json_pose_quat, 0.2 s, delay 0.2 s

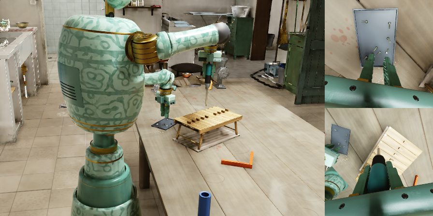R 542 -147 1065, 0 0 -100, 71 -71 0, 31. L 415 32 824, 0 0 -100, 1 -100 0, 20. Base. Camera -816 -1275 1507, 64 69 -34, 74 -67 2
{"right": {"position": [0.542, -0.147, 1.065], "rotation": [0.002, -0.924, -0.382, -0.001], "gripper": 0.031}, "left": {"position": [0.415, 0.032, 0.824], "rotation": [0.001, -1.000, -0.003, -0.001], "gripper": 0.020}, "base": [0.000, 0.000, 0.000]}

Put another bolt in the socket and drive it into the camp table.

{"right": {"position": [0.543, -0.144, 1.053], "gripper": 0.000}, "left": {"position": [0.400, 0.033, 0.791], "rotation": [0.001, -1.000, 0.008, 0.000], "gripper": 0.010}}
